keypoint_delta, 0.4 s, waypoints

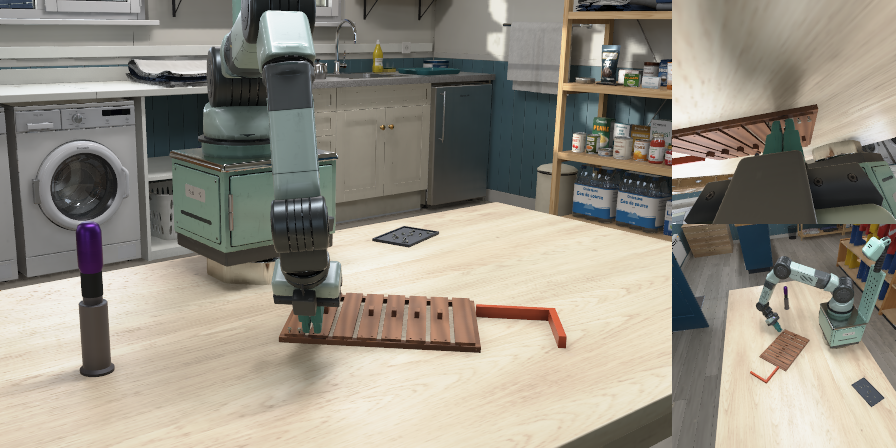R -32 442 1184, 6 82 57, -99 -1 11, 6. Camera 1243, 0 24 97, 100 -1 0

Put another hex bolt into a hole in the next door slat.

R500505501494499499506500498
